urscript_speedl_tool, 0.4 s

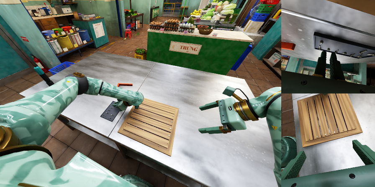R 272 370 209, -54 81 24, 42 1 91, 110. L -176 528 408, -74 62 27, -35 0 -94, 10. Base. Head 23 46. Camera 562, 0 72 70, 100 0 0

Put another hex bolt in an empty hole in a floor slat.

speedl(in_tool([0.000, 0.000, 0.000, 0.00, 0.00, 0.00]), a=5) # right
rq_move(1) # right
speedl(in_tool([-0.002, -0.003, 0.054, -0.05, 0.00, -0.03]), a=5) # left
rq_move(231) # left
set_base([0.000, 0.000, 0.000])
set_head([0.00, 0.00])
